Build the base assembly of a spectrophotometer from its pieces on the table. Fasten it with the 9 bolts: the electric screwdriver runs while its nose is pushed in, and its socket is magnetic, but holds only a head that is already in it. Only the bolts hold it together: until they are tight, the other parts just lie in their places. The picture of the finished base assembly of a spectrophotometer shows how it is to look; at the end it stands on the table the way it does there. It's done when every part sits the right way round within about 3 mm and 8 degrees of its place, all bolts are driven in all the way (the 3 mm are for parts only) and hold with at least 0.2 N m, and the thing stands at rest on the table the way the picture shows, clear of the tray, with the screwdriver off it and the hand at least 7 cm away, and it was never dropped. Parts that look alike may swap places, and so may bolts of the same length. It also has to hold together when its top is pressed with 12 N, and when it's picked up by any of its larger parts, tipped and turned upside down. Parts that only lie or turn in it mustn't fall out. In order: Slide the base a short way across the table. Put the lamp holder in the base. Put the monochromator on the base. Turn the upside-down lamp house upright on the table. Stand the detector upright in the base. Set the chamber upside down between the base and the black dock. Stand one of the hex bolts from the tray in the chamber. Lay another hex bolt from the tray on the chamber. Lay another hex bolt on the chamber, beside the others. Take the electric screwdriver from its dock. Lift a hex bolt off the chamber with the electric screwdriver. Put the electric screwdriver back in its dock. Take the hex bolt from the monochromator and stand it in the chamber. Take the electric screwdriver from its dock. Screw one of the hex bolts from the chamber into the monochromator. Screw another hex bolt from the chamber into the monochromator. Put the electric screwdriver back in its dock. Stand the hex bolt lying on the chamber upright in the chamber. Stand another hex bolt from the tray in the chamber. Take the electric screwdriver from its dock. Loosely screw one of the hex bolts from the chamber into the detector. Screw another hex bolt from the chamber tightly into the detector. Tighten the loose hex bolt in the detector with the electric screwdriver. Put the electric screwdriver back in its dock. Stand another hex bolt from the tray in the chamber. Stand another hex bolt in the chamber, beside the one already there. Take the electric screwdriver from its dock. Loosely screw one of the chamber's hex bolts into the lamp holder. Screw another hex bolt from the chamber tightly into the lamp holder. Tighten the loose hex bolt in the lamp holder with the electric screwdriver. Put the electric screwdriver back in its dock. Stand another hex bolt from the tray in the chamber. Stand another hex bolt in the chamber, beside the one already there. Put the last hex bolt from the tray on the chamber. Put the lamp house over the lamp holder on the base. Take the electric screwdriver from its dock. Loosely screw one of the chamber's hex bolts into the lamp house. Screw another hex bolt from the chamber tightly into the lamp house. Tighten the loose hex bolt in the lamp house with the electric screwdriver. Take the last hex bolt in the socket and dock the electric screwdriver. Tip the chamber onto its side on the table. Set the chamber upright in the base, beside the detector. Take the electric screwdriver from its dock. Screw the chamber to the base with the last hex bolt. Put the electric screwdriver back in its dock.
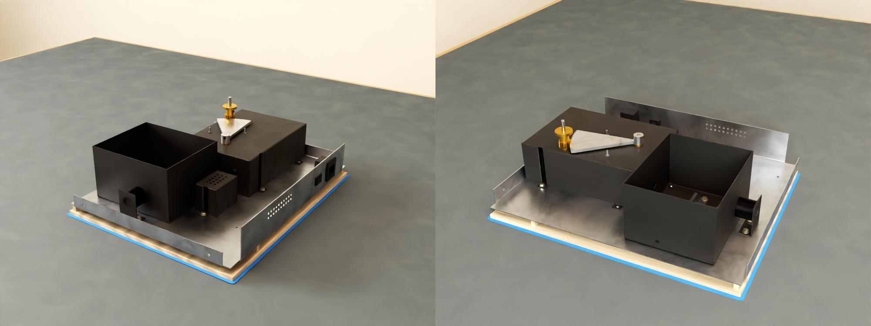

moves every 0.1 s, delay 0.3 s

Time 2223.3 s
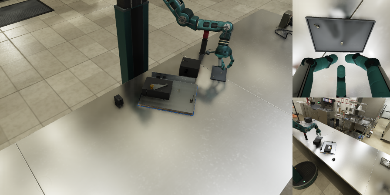C544 R624718545526596499560485579019t500482652i516509652m485509653e561656590

R498507503496473512500
R498506502497478509500
R498505501498484507500
R500502501499492504500
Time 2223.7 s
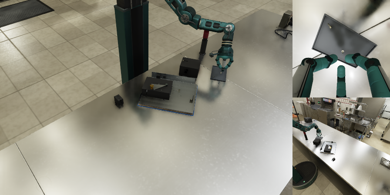C544 R623721546507600502523497597019t500482652i516509652m485509653e564654591

R500500501499497501500
R500500500
hold
hold
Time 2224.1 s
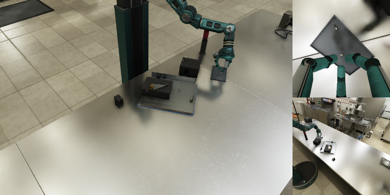C544 R622722547499600500507500600019t500482652i516509652m485509653e565654592

hold
R500503500
R500510500
R500515500
R500514500
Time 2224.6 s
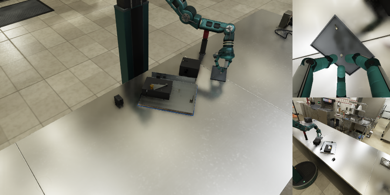C544 R622723546500600500507500600019t500482652i516509652m485509653e565654592

R499510500
hold
hold
hold
